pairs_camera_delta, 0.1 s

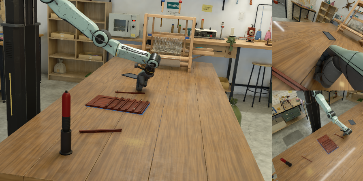R 13 1 2055, -26 94 22, -13 -26 96, 0, tips 22 46 128, 25 67 130, 8 53 82, -14 50 72. Base. Camera 566, 7 -96 -28

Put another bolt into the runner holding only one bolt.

position x=+1 y=-8 z=-3 rotation rx=+0.2 ry=+0.1 rz=-0.2 thumb thumb_x=+0 thumb_y=+2 thumb_z=+0 index index_x=+0 index_y=-2 index_z=-1 middle middle_x=+0 middle_y=+0 middle_z=+1 ring ring_x=+0 ring_y=+0 ring_z=+1 | base forward=+0 left=+0 turn_left=+0.0
